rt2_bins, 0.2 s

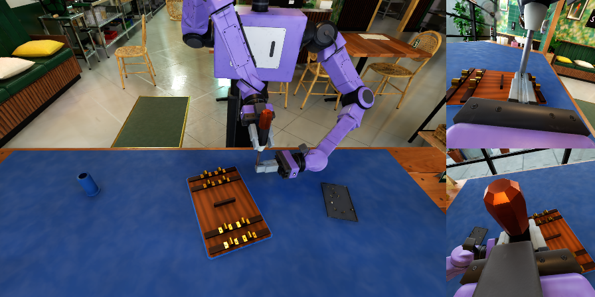R 517 29 232, 84 23 -49, 26 -97 0, 36. L 499 35 109, 26 -97 -1, -97 -26 0, 2. Base. Camera 989 -58 634, -74 -5 -68, -9 100 2

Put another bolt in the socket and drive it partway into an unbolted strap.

0 128 128 128 128 128 128 184 128 128 125 128 128 128 255 128 128 128
